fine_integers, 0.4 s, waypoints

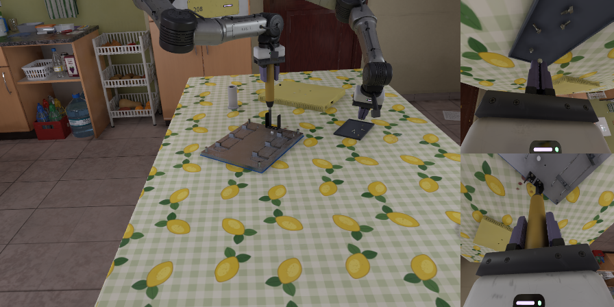R 366 64 198, 1 0 -100, -21 -98 0, 31. L 535 346 51, -35 11 -93, -64 -76 15, 2. Base. Camera 1434 -613 571, -80 38 -47, 46 89 -6
36608,6433,19778,-31231,3370,-157,3140,53493,34628,5072,28660,-10870,-5900,155,0,0,0

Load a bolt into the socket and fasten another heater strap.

36622,6336,19378,-31266,3392,-60,0,54412,25452,7365,22465,-15137,-1879,29,1,1,0
